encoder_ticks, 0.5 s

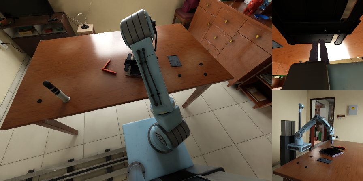R joints -20 42 -36 93 21 52 143, 641 -35 130, 18 -1 -98, 13 99 1, 6. Torso joints 447. Base. Camera 7 168 661, 52 -13 -84, -24 -97 0
1823,2525,1635,3110,2284,2645,3677,6,447,0,0,2048

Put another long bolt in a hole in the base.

1745,2577,1577,3090,2297,2684,3850,0,447,0,0,2048
